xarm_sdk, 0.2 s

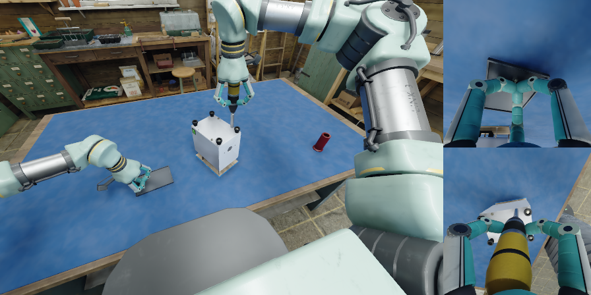R 526 -208 298, 5 -6 -100, -96 26 -6, 31, tips 0 -31 134, 21 9 132, -13 10 130. L 519 174 7, 9 -19 -98, 57 82 -11, 0, tips 0 7 131, 6 -5 131, -6 -2 131. Base. Head -19 47. Camera 99 -25 572, 65 -22 -73, -32 -95 0
right.set_servo_cartesian([526.0, -208.1, 297.9, -176.4, -2.8, -105.0])
right.set_gripper_position(184)
right.move_thumb(0.0, -30.6, 133.5)
right.move_index(20.9, 9.5, 132.4)
right.move_middle(-13.3, 9.9, 129.9)
left.set_servo_cartesian([518.7, 174.3, 7.3, -173.8, 10.2, 146.2])
left.set_gripper_position(0)
left.move_thumb(0.0, 7.4, 131.3)
left.move_index(5.7, -4.6, 131.4)
left.move_middle(-5.5, -2.5, 131.0)
base.move(0.0, 0.0, 0.0)
head.move(-18.8, 46.6)

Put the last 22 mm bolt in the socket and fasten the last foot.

right.set_servo_cartesian([527.5, -208.6, 298.1, -176.4, -2.7, -105.0])
right.set_gripper_position(93)
right.move_thumb(0.0, -13.4, 124.7)
right.move_index(-0.8, -0.5, 118.4)
right.move_middle(-0.1, 0.2, 119.5)
left.set_servo_cartesian([522.3, 173.9, 6.8, -173.8, 10.1, 146.2])
left.move_thumb(0.0, -1.2, 125.6)
left.move_index(-5.9, 3.4, 121.7)
left.move_middle(5.5, 2.7, 122.1)
base.move(0.0, 0.2, 0.0)
head.move(-18.6, 46.6)
